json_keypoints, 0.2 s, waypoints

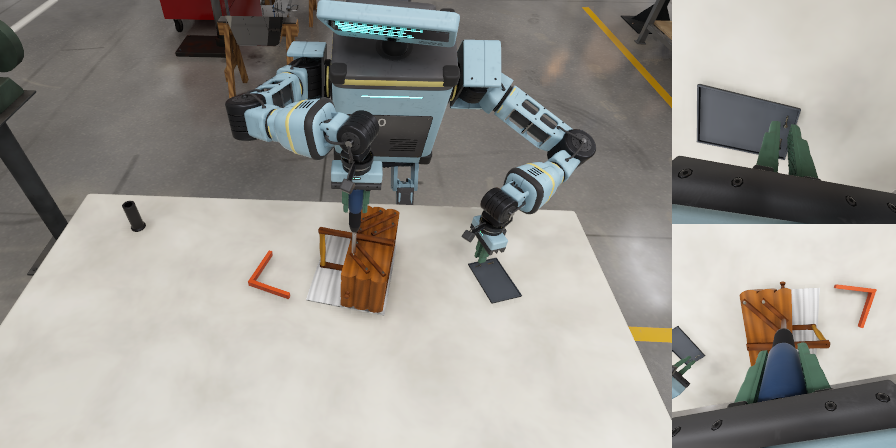R 513 -92 1095, 0 0 -100, 1 -100 0, 34. L 417 283 821, 0 0 -100, -95 -32 0, 11. Base. Camera 1283 -98 1823, -70 -4 -71, -5 100 0
{"right": {"points": [512.6, -92.0, 1215.3, 512.8, -64.7, 1095.4, 513.1, -118.7, 1095.3]}, "left": {"points": [416.8, 283.0, 940.5, 402.1, 278.1, 820.5, 431.5, 288.2, 820.5]}, "base": [0.0, 0.0, 0.000]}

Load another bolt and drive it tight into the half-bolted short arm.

{"right": {"points": [512.7, -93.7, 1213.3, 512.9, -81.4, 1093.5, 513.0, -102.0, 1093.1]}, "base": [0.0, -0.3, 0.000]}
